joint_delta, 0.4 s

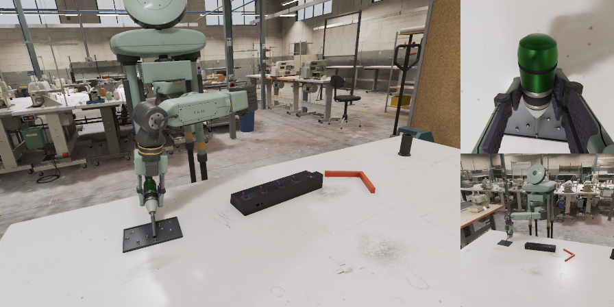R joints -38 96 88 110 74 85 111, 644 -170 61, -13 -13 -98, 4 99 -14, 37. Torso joints 602. Base. Camera 1355 -198 429, -87 35 -34, 39 92 -6

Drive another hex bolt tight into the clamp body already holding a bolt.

R501499501495499501503484 B500500500
